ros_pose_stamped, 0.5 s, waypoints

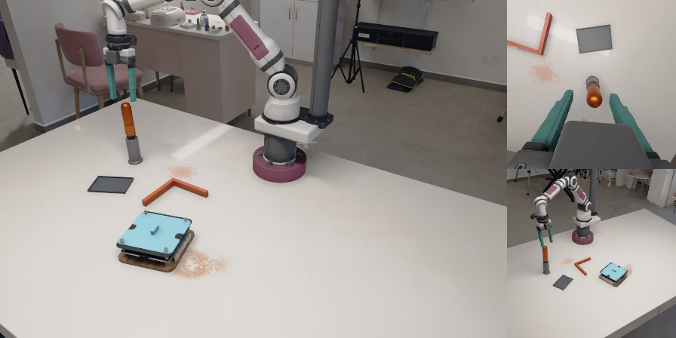R 228 -411 995, 14 4 -99, 26 -97 0, 56. Camera 973 529 1455, -71 -46 -53, -54 84 0
pose: {position: {x: 0.2284, y: -0.4115, z: 0.9945}, orientation: {x: -0.989, y: -0.131, z: -0.074, w: 0.012}}
gripper: {position: 0.0560}

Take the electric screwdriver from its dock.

pose: {position: {x: 0.2208, y: -0.4242, z: 0.9133}, orientation: {x: -0.989, y: -0.132, z: -0.068, w: 0.010}}
